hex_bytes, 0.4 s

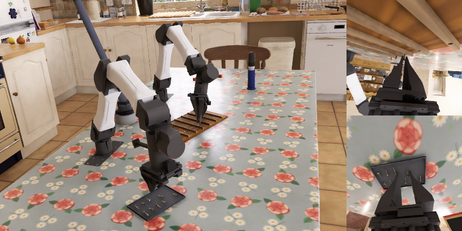R -101 591 891, 3 100 -4, 73 0 69, 26. L 65 592 1364, -21 71 -68, 96 2 -28, 6. Camera 1389, -3 38 92, 100 7 0

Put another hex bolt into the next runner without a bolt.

7F18288657E7814796C358088048127FA7F87F6DD5
